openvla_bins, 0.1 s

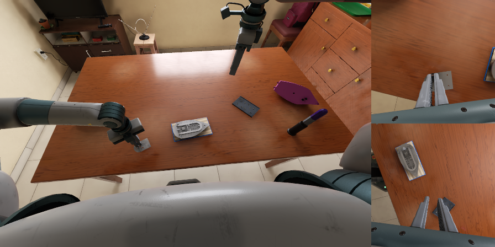R 203 -231 565, 0 50 86, 30 -82 48, 23. L -240 100 665, 1 50 87, 87 -43 24, 7. Base. Camera 689, 0 -50 -86

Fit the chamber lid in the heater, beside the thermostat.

128 128 128 128 128 128 46 142 122 127 127 114 104 0 128 128 128
